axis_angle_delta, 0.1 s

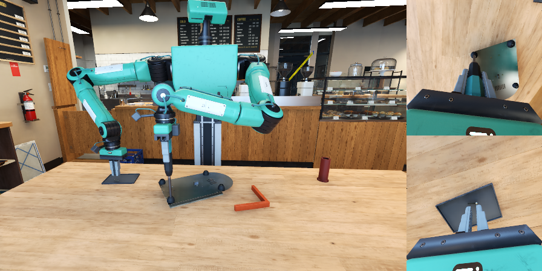R 337 -405 41, 1 0 -100, -9 -100 0, 11. L 527 -97 199, -1 1 -100, -100 -2 1, 28. Base. Camera 1146 82 431, -97 -9 -24, -9 100 -1

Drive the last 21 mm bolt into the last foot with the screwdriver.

right position: 0.1 0.1 0.6; rotation: -0.01 0.00 -1.00 19.5
left position: 0.0 0.0 -0.4; rotation: 0.71 0.42 -0.56 0.1; gripper: 0.0
base: 0.0 0.0 0.0
